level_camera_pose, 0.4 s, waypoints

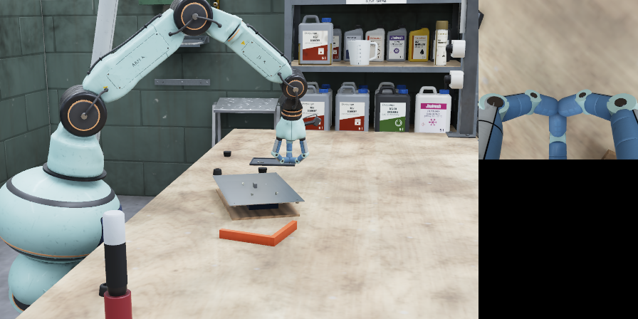R 145 435 1968, -2 96 28, -4 28 -96, 0, tips 0 -8 132, 7 4 132, -7 3 132. Base. Camera 1244, 0 21 98, 100 1 0
R536609742498596528496528404000t500500500i500500500m500500500 B500500500

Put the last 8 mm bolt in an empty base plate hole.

R526599713499599513463512408000t500501499i497498498m503498498
